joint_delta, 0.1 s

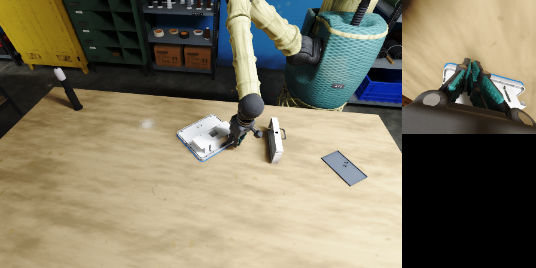R joints 151 44 8 102 -57 -70 -27, 664 -524 42, -15 -15 -98, 72 -69 -1, 6. Torso joints 392. Base. Camera 1299 -559 750, -67 -12 -73, -17 99 -1

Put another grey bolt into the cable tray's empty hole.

R510512494510494513501494 B500500500
